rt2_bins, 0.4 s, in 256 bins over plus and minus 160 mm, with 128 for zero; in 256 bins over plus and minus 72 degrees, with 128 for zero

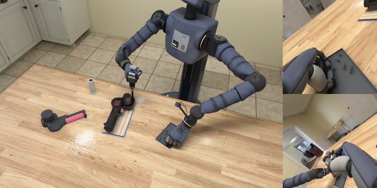R 526 82 263, -34 94 -5, 94 34 8, 0, tips 36 65 102, 20 39 68, 5 37 69, -9 32 68, -21 29 65. L 572 351 -1, 9 -18 -98, -100 -5 -9, 5, tips 18 -33 105, 18 -61 108, 7 -44 74, -10 -40 66, -22 -39 59. Base. Camera 1151 725 1016, -49 -52 -70, -73 69 0

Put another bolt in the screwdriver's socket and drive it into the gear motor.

0 128 128 129 128 128 128 255 128 128 128 128 128 128 128 128 128 128 128 128 128 128 128 128 128 128 128 128 128 237 127 127 126 128 128 128 128 128 128 128 128 128 128 128 128 128 128 128
